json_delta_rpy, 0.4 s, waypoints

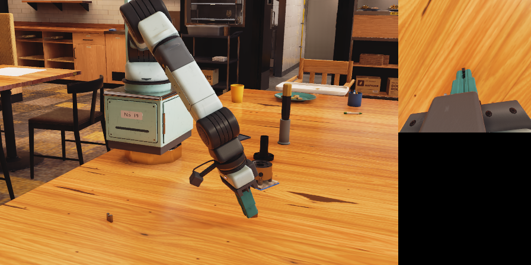R 451 -371 42, 28 26 -92, 68 -73 0, 4. Camera 704 -1314 498, -36 89 -27, 93 38 1

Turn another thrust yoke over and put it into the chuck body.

{"arm": {"position": {"x": 26.6, "y": 131.9, "z": 64.9}, "rotation": {"roll": -17.7, "pitch": 18.4, "yaw": -2.8}, "grip": 0.00}}
